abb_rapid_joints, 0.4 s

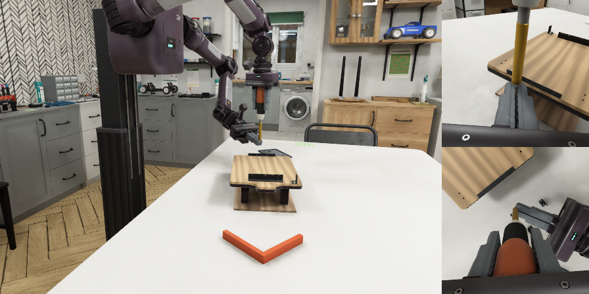R joints 108 3 -113 90 -68 18 107, 454 39 254, 0 -1 -100, -94 35 0, 35. L joints 44 49 -113 101 43 -2 -128, 447 48 120, 68 -69 -23, -71 -70 0, 1. Torso joints 805. Base. Camera 633 -1108 395, -27 93 -25, 96 28 1
T_ROB_R: MoveAbsJ [108.1,2.6,-113.3,89.6,-67.9,18.1,107.1], vmax, fine, tool0;
T_ROB_R: g_MoveTo 34.5;
T_ROB_L: MoveAbsJ [44.1,49.2,-113.4,101.0,42.5,-2.4,-128.3], vmax, fine, tool0;
T_ROB_L: g_MoveTo 1.0;
Set_torso [805.4];
Set_base [0.0,0.0,0.0];

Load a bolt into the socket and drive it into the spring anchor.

T_ROB_R: MoveAbsJ [108.2,2.5,-113.2,89.5,-68.1,18.3,107.0], vmax, fine, tool0;
T_ROB_R: g_MoveTo 0.4;
T_ROB_L: MoveAbsJ [44.1,49.2,-113.4,101.1,42.5,-2.4,-128.3], vmax, fine, tool0;
T_ROB_L: g_MoveTo 12.0;
Set_base [0.0,-0.1,0.0];
